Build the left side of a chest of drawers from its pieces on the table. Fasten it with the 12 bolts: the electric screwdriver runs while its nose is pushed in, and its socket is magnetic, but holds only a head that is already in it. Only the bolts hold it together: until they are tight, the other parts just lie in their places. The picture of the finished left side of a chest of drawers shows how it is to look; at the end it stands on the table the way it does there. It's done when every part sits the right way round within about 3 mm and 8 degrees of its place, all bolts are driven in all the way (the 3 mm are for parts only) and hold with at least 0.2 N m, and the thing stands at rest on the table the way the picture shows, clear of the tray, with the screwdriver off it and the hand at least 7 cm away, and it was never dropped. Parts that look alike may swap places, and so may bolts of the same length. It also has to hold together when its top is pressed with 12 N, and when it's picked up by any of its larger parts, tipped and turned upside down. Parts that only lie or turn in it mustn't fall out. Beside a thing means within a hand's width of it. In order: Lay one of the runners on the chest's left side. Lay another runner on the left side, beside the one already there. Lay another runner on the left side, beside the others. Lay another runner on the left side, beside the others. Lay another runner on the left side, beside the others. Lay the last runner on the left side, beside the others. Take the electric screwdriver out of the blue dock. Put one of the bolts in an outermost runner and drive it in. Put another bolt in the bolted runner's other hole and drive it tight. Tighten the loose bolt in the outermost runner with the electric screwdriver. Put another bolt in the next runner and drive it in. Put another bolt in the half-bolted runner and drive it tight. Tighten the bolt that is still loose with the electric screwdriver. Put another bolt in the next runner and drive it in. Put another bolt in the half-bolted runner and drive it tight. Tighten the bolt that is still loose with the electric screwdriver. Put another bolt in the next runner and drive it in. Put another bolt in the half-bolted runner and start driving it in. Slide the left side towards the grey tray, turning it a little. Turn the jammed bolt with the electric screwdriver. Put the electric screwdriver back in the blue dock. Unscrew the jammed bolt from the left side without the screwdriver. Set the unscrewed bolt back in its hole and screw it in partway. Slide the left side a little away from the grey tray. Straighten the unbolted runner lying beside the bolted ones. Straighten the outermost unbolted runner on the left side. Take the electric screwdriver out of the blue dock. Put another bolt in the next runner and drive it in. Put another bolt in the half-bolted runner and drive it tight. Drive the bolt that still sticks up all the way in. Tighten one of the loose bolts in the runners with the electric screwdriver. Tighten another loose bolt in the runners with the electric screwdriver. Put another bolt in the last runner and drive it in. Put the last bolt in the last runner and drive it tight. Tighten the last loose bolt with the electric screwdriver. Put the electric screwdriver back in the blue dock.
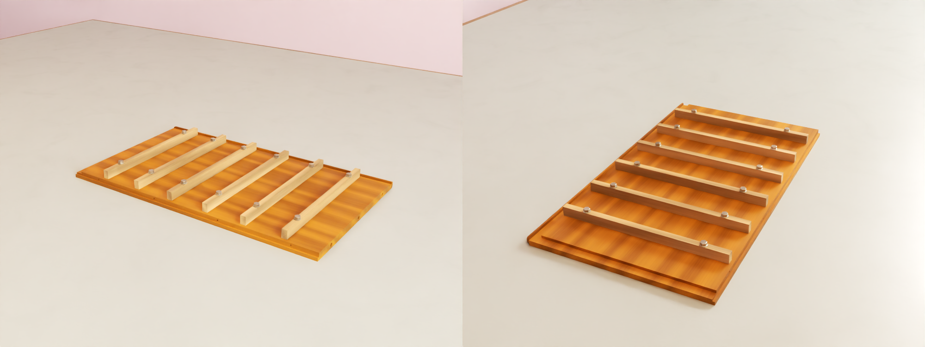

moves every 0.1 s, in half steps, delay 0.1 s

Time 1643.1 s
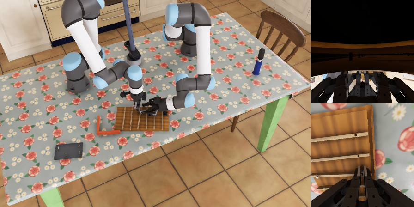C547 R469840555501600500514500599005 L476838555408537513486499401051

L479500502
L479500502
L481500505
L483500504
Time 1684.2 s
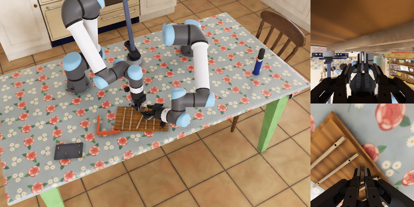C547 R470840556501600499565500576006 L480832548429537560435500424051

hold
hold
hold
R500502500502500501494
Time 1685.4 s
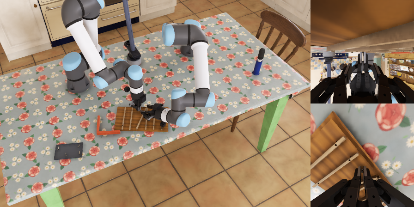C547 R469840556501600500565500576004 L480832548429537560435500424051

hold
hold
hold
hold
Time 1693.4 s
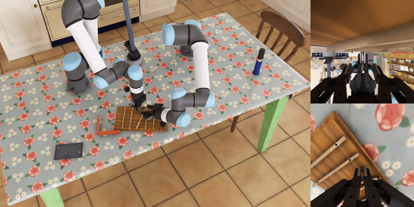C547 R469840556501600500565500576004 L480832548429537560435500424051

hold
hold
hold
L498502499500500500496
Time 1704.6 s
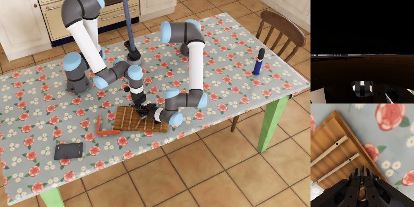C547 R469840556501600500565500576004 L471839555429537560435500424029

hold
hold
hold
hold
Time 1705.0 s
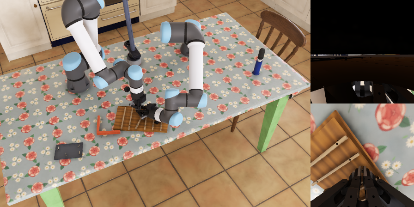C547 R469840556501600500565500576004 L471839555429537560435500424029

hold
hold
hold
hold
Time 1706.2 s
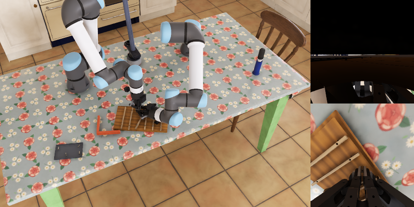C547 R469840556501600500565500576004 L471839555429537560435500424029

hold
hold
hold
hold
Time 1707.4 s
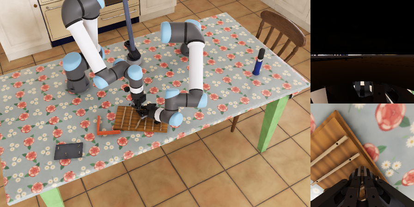C547 R469840556501600500565500576004 L471839555429537560435500424029

hold
hold
hold
hold
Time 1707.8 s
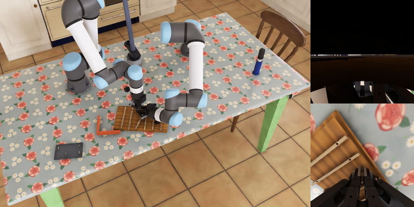C547 R469840556501600500565500576004 L471839555429537560435500424029

hold
hold
hold
hold
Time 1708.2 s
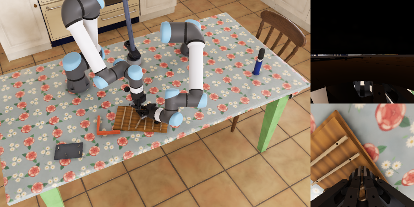C547 R469840556501600500565500576004 L471839555429537560435500424029

hold
hold
hold
hold
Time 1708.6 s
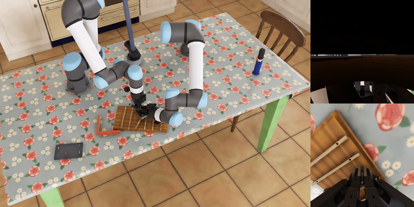C547 R469840556501600500565500576004 L471839555429537560435500424029

hold
hold
hold
hold
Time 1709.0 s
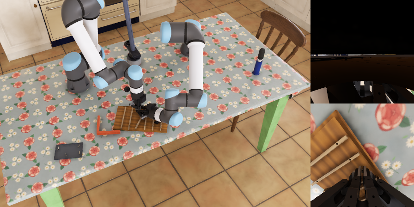C547 R469840556501600500565500576004 L471839555429537560435500424029

hold
R500508500500498500500 L499502502498496499500
R500508500500494500500 L498502504498492499500
R500508500500492500500 L498500504500490500500
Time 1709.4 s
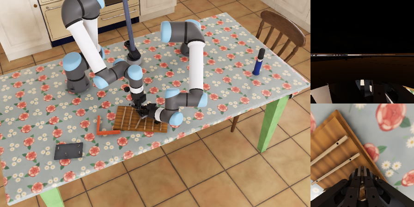C547 R469840556501600499563500578004 L471839555428537558437500423029

R501508498500492500500 L499500502500492500500
L499500502500494500500
hold
hold
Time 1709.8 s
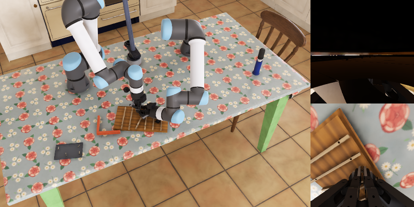C547 R469840556501600499559500580004 L471839555425538555441499420030

hold
hold
hold
hold
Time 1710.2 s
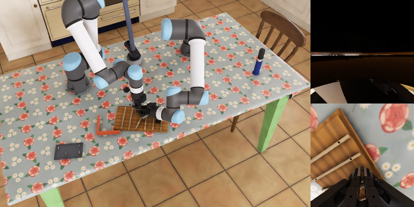C547 R469840556501600499559500581004 L471839555425537555441500419030

hold
hold
hold
hold
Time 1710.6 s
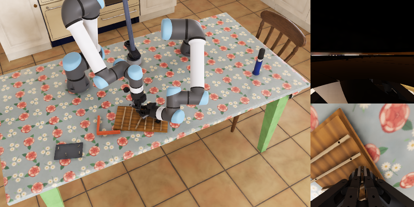C547 R469840556501600499559500581004 L471839555425537555441500419030

hold
hold
hold
hold
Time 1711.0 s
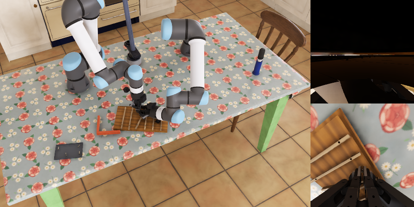C547 R469840556501600499559500581004 L471839555425537555441500419030

hold
hold
hold
R501510498500498500500 L499500502500498500500
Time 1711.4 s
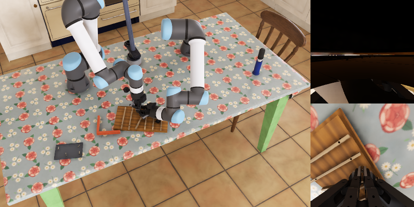C547 R469840556501600499559500581004 L471839555425537555441500419030

R501508498500494500500 L499500502500494500500
R501510498500492500500 L499500502500492500500
R501510498500492500500 L499500502500490500500
R501510498500494500500
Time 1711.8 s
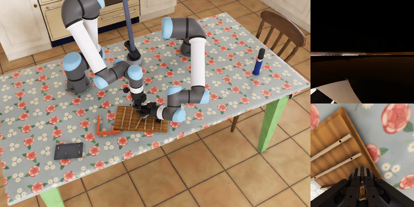C547 R469840556501600499556500583004 L471839555423538551444500417030

L499500502500496500500
hold
hold
R500510500500500500500
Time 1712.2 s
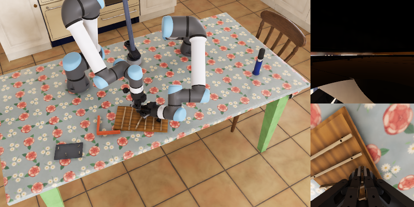C547 R469840556501600499554500584004 L471839555422538549446500416030

hold
hold
hold
hold
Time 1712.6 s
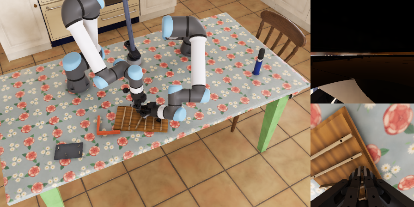C547 R469840556501600499553500584004 L471839555421538549447499415030

hold
hold
hold
hold
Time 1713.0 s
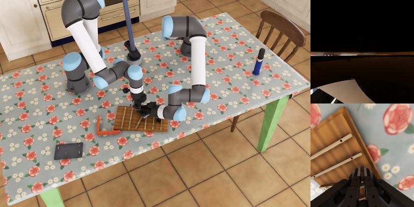C547 R469840556501600499553500585004 L471839555421538549447499415030

hold
hold
hold
hold
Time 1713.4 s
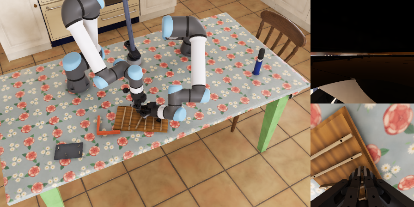C547 R469840556501600499553500585004 L471839555421537549447499415030

hold
hold
hold
R501510498500498500500 L499500502500496500500
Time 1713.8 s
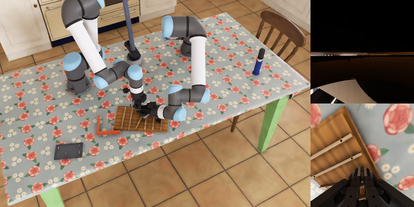C547 R469840556501600499553500585004 L471839555421538549447499415030

R501510498500494500500 L499500502500492500500
R501510498500492500500 L499500502500490500500
R499510497500492500500 L499500502500490500500
R499510497500494500500
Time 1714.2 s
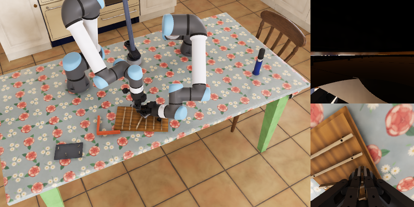C547 R469840556501600499549500587004 L471839555419538545451499413030

hold
hold
hold
hold
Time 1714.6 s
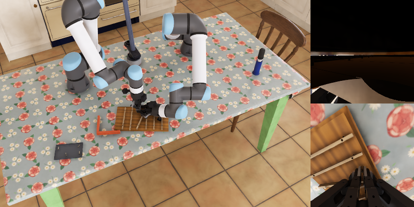C547 R469840556501600499548500588004 L471839555418538544453500412030

hold
hold
hold
hold
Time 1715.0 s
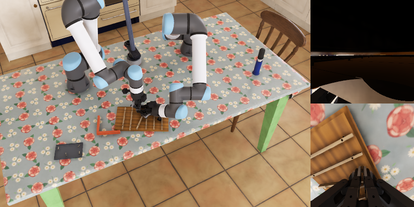C547 R469840556501600499547500588004 L471839555418538544453500412030

hold
hold
hold
hold
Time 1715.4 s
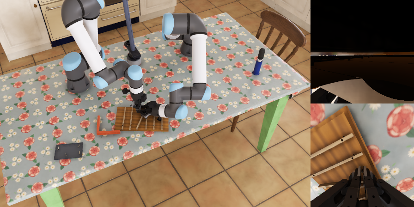C547 R469840556501600499547500588004 L471839555418538544453500412030

hold
hold
hold
hold
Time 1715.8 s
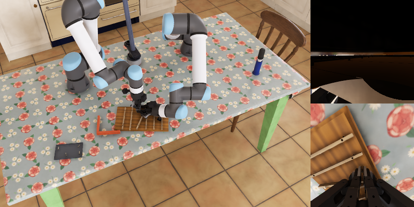C547 R469840556501600499547500588004 L471839555418538544453500412030

hold
hold
hold
hold
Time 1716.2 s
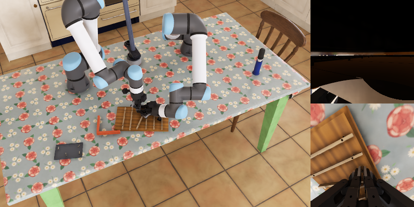C547 R469840556501600499547500588004 L471839555418538544453500412030

hold
hold
hold
hold
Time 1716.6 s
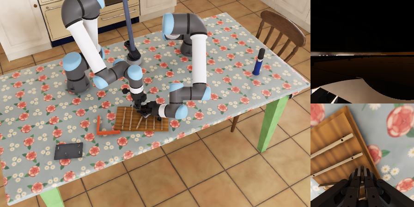C547 R469840556501600499547500588004 L471839555418538544453500412030

hold
hold
hold
hold
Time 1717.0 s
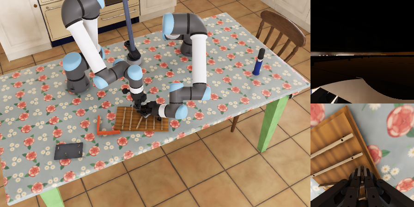C547 R469840556501600499547500588004 L471839555418538544453500412030

hold
hold
hold
hold
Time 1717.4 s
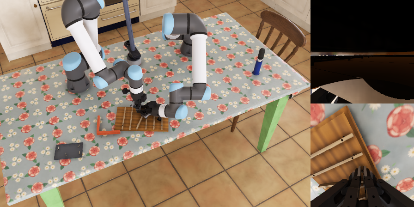C547 R469840556501600499547500588004 L471839555418538544453500412030

hold
hold
hold
hold
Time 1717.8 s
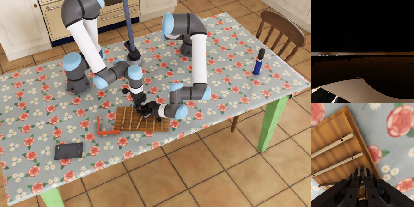C547 R469840556501600499547500588004 L471839555418538544453500412030

hold
hold
hold
hold
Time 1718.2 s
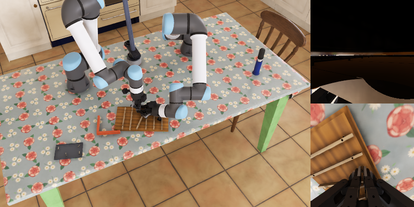C547 R469840556501600499547500588004 L471839555418538544453500412030

hold
hold
hold
hold
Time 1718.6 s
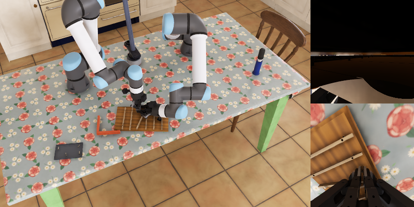C547 R469840556501600499547500588004 L471839555418538544453500412030

hold
R501510498500500500500 L499500502500498500500
R499510497500496500500 L499500502500496500500
R499510497500492500500 L499500502500492500500
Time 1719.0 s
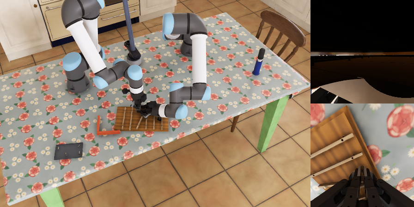C547 R469840556501600499547500588004 L471839555418538543453500412030

R499510497500490500500 L499500502500490500500
R499510497500492500500 L499500502499492502500
hold
hold
